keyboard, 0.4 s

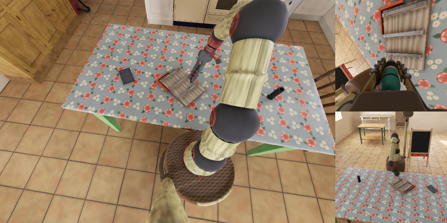R 173 689 551, -34 89 -29, 67 45 59, 34. Base. Camera 1623, 0 92 40, 100 0 0

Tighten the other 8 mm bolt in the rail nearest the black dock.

> d16 r13 w22 i9 l9 x32
